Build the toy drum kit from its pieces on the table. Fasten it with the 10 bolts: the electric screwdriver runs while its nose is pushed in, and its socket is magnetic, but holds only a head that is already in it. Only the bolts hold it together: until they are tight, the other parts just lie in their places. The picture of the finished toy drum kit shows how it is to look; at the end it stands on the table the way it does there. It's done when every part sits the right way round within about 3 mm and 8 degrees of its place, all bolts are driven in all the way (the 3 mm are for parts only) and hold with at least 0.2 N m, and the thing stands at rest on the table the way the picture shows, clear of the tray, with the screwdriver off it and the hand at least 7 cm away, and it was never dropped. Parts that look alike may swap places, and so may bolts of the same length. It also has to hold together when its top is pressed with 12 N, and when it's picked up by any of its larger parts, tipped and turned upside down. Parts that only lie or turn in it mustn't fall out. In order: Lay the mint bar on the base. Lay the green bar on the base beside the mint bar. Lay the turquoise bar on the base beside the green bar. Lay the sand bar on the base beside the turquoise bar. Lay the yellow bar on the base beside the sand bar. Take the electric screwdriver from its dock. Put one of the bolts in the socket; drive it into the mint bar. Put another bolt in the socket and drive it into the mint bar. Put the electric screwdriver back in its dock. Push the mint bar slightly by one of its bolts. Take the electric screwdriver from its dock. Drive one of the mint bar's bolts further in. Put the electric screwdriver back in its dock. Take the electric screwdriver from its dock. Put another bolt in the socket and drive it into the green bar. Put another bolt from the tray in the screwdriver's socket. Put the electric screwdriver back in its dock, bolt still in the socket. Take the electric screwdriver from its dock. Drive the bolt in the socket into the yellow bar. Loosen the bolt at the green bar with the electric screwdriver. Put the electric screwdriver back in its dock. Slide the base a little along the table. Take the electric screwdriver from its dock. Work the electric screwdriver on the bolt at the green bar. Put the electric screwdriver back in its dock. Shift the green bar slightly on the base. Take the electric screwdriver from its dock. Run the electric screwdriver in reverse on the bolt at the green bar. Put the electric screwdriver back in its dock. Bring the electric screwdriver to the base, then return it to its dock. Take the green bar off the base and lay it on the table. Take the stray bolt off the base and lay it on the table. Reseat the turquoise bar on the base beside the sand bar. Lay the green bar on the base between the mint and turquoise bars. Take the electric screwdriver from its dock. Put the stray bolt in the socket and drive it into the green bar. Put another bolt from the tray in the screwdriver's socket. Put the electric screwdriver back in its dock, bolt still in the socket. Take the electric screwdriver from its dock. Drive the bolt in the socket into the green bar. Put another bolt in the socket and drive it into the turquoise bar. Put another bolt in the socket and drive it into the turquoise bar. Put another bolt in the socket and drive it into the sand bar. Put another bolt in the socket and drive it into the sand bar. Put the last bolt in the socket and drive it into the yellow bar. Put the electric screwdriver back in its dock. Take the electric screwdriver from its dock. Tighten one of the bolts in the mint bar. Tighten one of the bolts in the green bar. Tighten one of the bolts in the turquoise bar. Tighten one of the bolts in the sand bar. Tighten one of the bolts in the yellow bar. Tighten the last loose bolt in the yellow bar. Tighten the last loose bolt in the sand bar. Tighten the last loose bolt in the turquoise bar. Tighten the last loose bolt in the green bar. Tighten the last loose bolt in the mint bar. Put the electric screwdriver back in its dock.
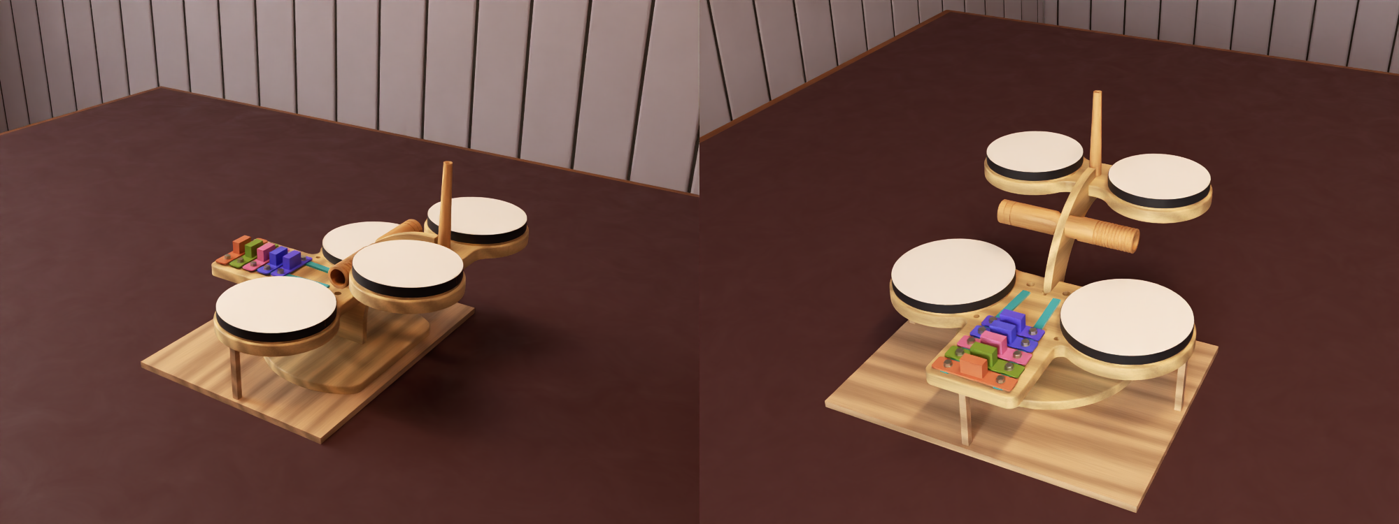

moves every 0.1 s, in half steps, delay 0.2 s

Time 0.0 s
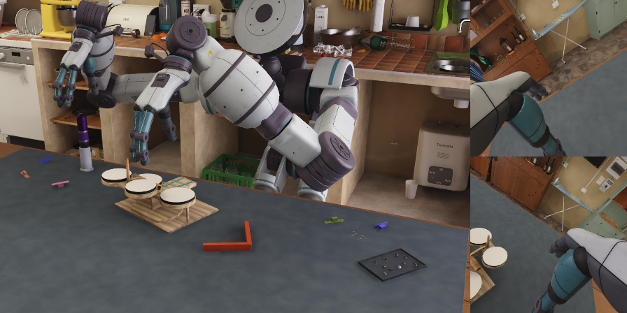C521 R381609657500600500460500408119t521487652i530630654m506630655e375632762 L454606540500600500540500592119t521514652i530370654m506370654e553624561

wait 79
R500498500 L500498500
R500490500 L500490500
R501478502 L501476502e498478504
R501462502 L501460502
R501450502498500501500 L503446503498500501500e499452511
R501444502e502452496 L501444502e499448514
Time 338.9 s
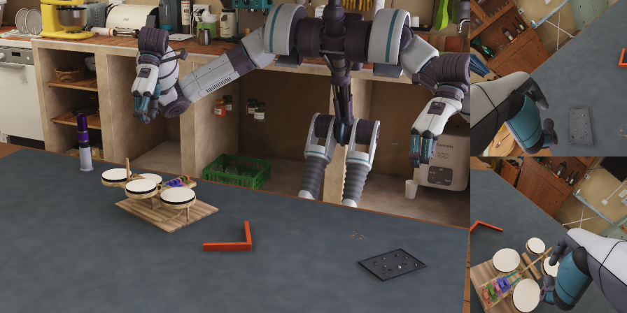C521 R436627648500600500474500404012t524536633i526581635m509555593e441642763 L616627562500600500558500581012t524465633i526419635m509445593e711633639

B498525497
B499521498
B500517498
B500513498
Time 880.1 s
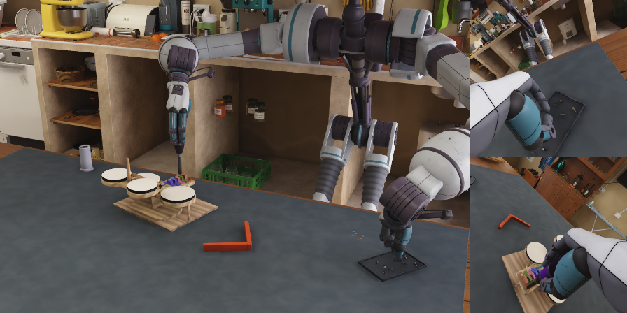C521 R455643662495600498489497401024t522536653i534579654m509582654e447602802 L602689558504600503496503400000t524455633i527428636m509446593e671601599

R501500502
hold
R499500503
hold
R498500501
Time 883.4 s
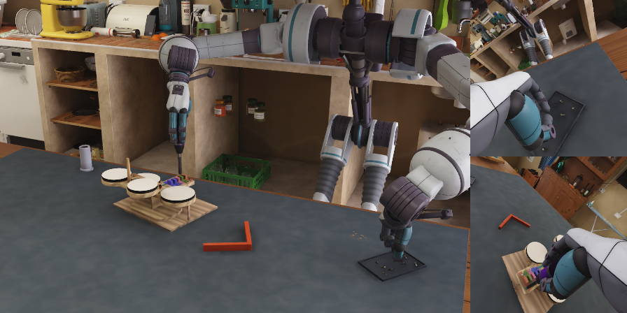C521 R455643662495600498489497401024t522536653i534579654m509582654e447601802 L602689558504600503496503400000t524455633i527428636m509446593e672601599

hold
hold
hold
hold
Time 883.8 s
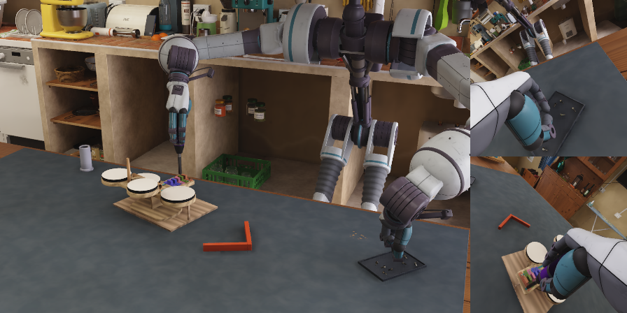C521 R455643662495600498489498401024t522536653i534579654m509582654e447602802 L602689558504600503496503400000t524455633i527428636m509446593e671601599

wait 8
R500498500498500501500
R500496500e502502503
hold
hold
R500498500
hold
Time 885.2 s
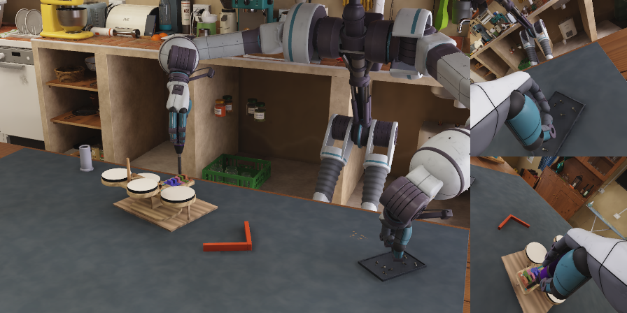C521 R455643662495600497489497401024t522536653i534579654m509582654e447602802 L602688558504600503496503400000t524455633i527428636m509446593e671601599

hold
hold
hold
hold
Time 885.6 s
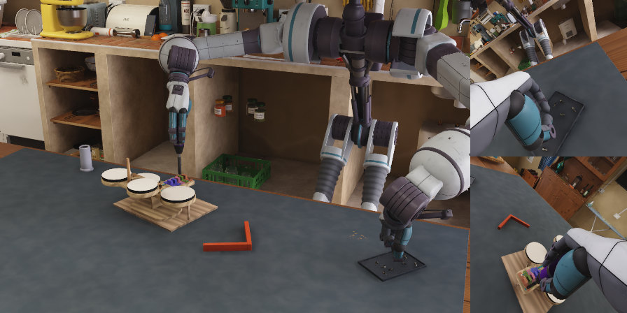C521 R455643662495600497489497401024t522536653i534579654m509582654e447602802 L602689558504600503496503400000t524455633i527428636m509446593e671601599

hold
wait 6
R501498502
R501500502
R501500502
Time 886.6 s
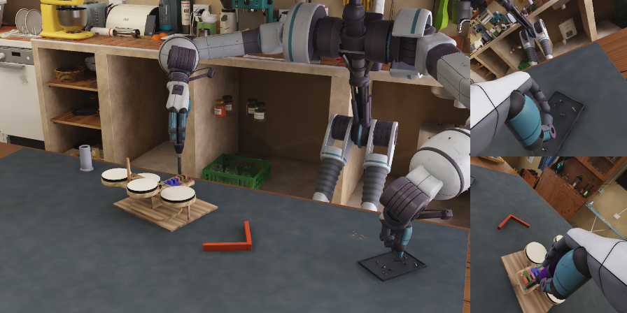C521 R455643662495600497489497401024t522536653i534579654m509582654e447602802 L602689558504600503496503400000t524455633i527428636m509446593e671601599

hold
R500502500
hold
R500500500
R498500501
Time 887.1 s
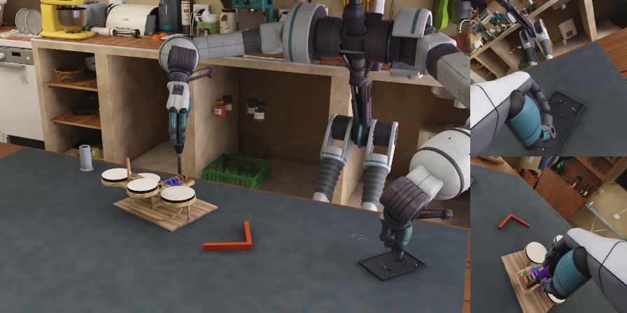C521 R455643662495600497489497401024t522536653i534579654m509582654e447602802 L602689558504600503496503400000t524455633i527428636m509446593e671601599

R499500498
hold
R503500498
hold
R503500501
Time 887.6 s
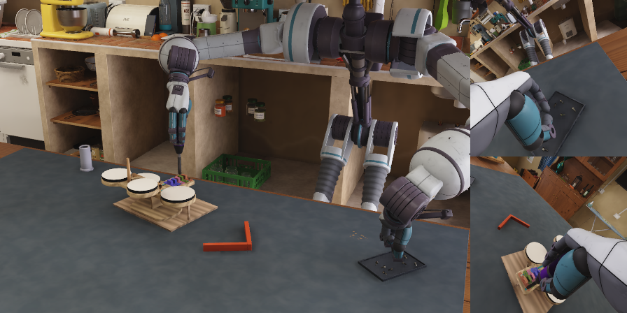C521 R455643662495600497489497401024t522536653i534579654m509582654e447603802 L602689558504600503496503400000t524455633i527428636m509446593e671601599

R502498503
R500498504
R499500506
R498500504
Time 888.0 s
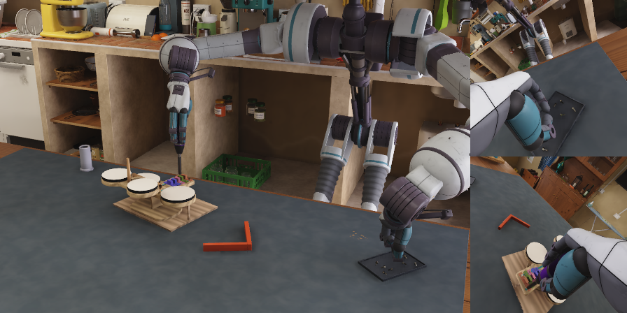C521 R455643662495600497489497401024t522536653i534579654m509582654e447601803 L602689558504600503496503400000t524455633i527428636m509446593e671601599

R497498502
R494498499
R495500496
R499500494
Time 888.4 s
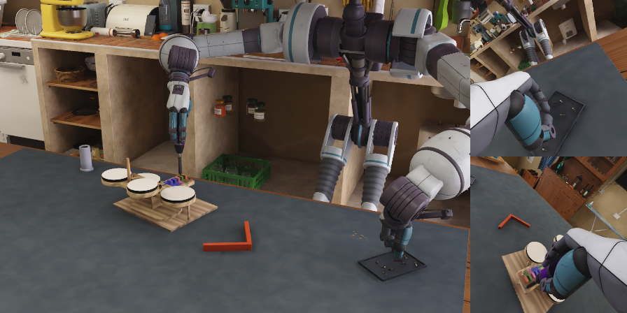C521 R455643663495600497489497401024t522536653i534579654m509582654e447600803 L602689558504600503496503400000t524455633i527428636m509446593e671601599

R501498494
hold
R503500498
R506500501
